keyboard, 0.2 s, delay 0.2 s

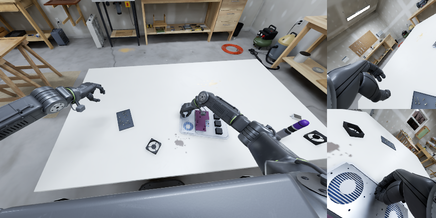R 148 664 424, 6 100 -4, -98 7 19, 3, tips 12 32 105, 20 47 105, 5 48 105, -8 36 46, -18 35 42. L -308 423 384, 11 94 32, -31 34 -89, 28, tips 13 -19 105, 20 -60 105, 5 -60 105, -8 -34 55, -17 -33 50. Base. Head -6 54. Camera 1449, 0 81 59, 100 0 0

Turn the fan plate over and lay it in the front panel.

R> thumb -2 -14 5 index 1 7 3 middle 0 5 2
